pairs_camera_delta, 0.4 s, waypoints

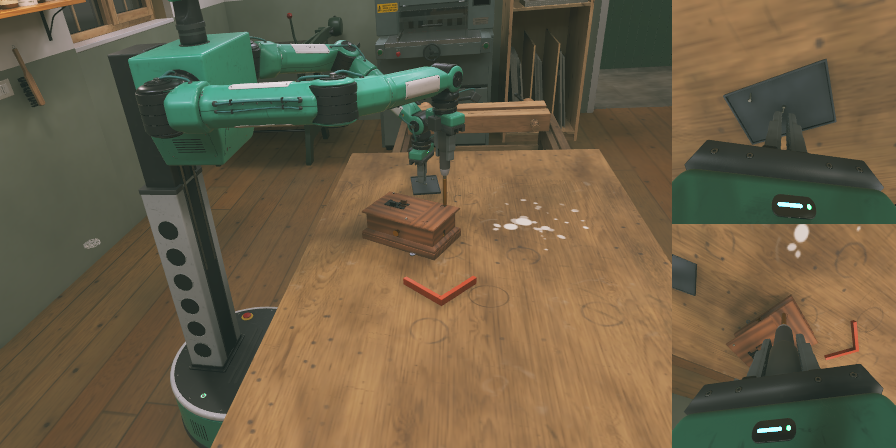R 301 -194 1425, 10 87 48, 47 38 -80, 35. L 311 -163 1855, 10 87 48, -53 45 -71, 8. Base. Camera 801, -10 -87 -48

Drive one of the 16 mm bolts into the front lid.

R: position x=+1 y=+7 z=+4 rotation rx=+0.2 ry=-0.1 rz=+0.1 grip=-10 | L: position x=+1 y=+0 z=+0 rotation rx=+0.0 ry=+0.0 rz=+0.1 grip=+1 | base forward=+0 left=+0 turn_left=+0.0
